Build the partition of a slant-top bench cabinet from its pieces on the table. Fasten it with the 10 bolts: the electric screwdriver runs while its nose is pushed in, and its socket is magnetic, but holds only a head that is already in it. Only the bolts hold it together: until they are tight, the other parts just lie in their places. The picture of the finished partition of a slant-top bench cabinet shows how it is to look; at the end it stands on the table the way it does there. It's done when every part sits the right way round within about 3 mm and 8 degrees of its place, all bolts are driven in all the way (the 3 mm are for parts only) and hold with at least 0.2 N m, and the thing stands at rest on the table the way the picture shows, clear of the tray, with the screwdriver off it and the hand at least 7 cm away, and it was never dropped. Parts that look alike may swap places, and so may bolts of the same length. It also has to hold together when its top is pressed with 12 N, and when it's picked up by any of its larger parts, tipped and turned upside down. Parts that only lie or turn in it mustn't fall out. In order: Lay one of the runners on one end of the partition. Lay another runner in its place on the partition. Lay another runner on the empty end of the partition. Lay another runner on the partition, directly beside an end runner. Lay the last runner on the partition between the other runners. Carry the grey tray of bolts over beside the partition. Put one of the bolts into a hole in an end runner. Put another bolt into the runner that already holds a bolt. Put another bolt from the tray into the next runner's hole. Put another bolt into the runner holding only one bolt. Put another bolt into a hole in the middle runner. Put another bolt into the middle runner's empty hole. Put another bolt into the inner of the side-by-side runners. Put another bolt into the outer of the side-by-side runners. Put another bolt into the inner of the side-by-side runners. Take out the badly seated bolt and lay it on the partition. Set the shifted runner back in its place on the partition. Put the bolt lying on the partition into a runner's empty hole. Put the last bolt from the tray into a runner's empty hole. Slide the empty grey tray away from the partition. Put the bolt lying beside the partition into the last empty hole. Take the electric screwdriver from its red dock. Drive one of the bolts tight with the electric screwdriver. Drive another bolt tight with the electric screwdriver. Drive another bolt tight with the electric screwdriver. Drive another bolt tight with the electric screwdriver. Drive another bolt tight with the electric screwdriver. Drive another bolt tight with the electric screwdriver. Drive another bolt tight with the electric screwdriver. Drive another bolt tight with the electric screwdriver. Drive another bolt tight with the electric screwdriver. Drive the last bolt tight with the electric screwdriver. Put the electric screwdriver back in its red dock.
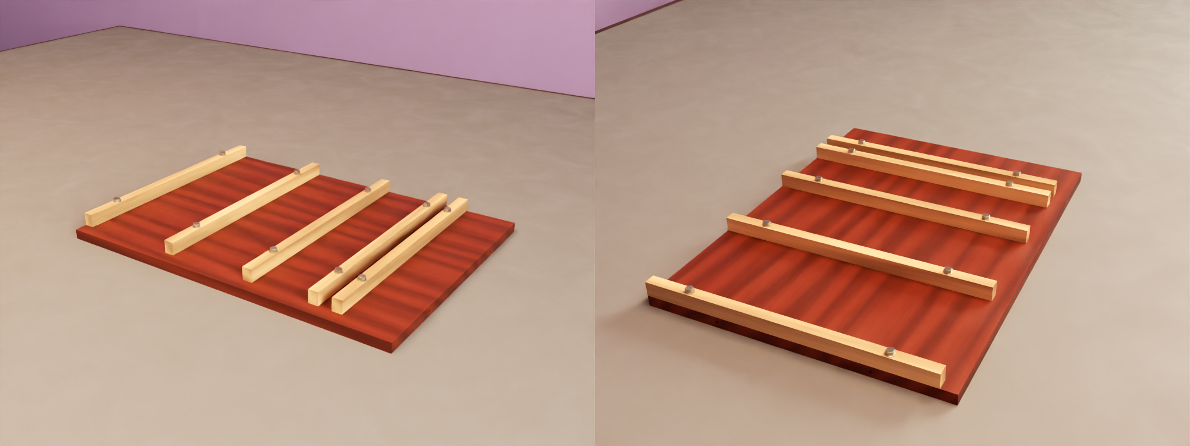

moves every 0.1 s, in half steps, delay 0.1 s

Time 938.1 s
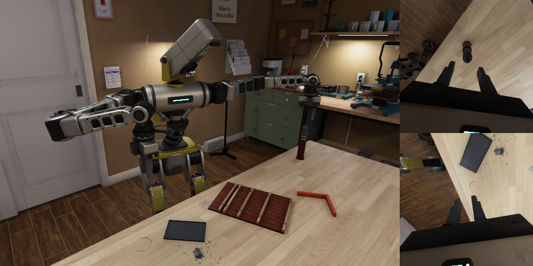C521 R455607433500600500554500416025e386569444 L650606584500600499594500465052e581558601

done
